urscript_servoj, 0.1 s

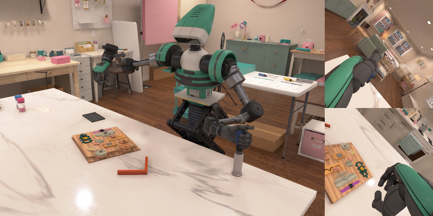R joints 61 60 -30 109 65 -86 22, 541 -285 276, 0 0 -100, 98 19 0, 3, tips 17 34 106, 18 60 108, 6 43 74, -10 40 66, -21 39 60. L joints 8 44 -6 103 133 91 -5, 483 572 194, 76 65 -1, 65 -76 0, 0, tips 56 -99 78, 22 -53 84, 5 -52 84, -12 -51 84, -31 -58 82. Torso joints 230. Base. Camera 1493 1051 713, -70 -63 -34, -68 74 2
servoj([1.0641, 1.0533, -0.5302, 1.8955, 1.1354, -1.4929, 0.3839]) # right
rq_move(247) # right
set_thumb([0.017, 0.034, 0.106]) # right
set_index([0.018, 0.060, 0.108]) # right
set_middle([0.006, 0.043, 0.074]) # right
set_ring([-0.010, 0.040, 0.066]) # right
set_little([-0.021, 0.039, 0.060]) # right
servoj([0.1339, 0.7612, -0.1035, 1.7962, 2.3290, 1.5866, -0.0928]) # left
rq_move(255) # left
set_thumb([0.056, -0.099, 0.078]) # left
set_index([0.022, -0.053, 0.084]) # left
set_middle([0.005, -0.052, 0.084]) # left
set_ring([-0.012, -0.051, 0.084]) # left
set_little([-0.031, -0.058, 0.082]) # left
set_torso([0.230])
set_base([0.000, 0.000, 0.0000])

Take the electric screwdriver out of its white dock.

servoj([1.0640, 1.0544, -0.5297, 1.8965, 1.1366, -1.4939, 0.3842]) # right
rq_move(246) # right
set_thumb([0.017, 0.034, 0.107]) # right
set_ring([-0.010, 0.040, 0.065]) # right
servoj([0.1313, 0.7697, -0.0776, 1.8222, 2.3439, 1.5934, -0.1161]) # left
set_thumb([0.063, -0.096, 0.079]) # left
set_index([0.022, -0.052, 0.082]) # left
set_middle([0.005, -0.051, 0.081]) # left
set_ring([-0.012, -0.049, 0.081]) # left
set_base([0.000, 0.000, -0.0004])
